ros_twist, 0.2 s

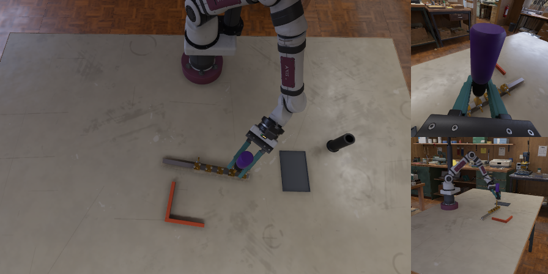R 458 107 150, 66 -56 -50, -64 -76 0, 29. Camera 559 9 781, -30 1 -95, -1 100 1

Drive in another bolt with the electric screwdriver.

twist: {linear: {x: 0.000, y: 0.000, z: 0.000}, angular: {x: 0.00, y: 0.00, z: 0.00}}
gripper: {position: 0.000}
